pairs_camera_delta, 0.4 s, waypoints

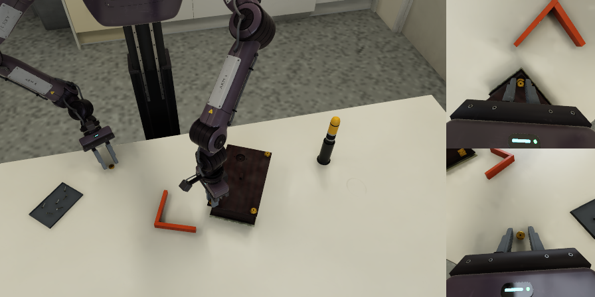R -397 52 1361, 42 89 18, -81 46 -37, 32. L -33 156 1180, -1 66 76, -52 -65 56, 19. Base. Camera 1100, -1 -64 -77

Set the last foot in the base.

R: position x=+0 y=+4 z=+6 | L: position x=+0 y=+0 z=+1 rotation rx=+0.0 ry=+0.0 rz=+0.0 grip=-19 | base forward=+0 left=+0 turn_left=+0.0
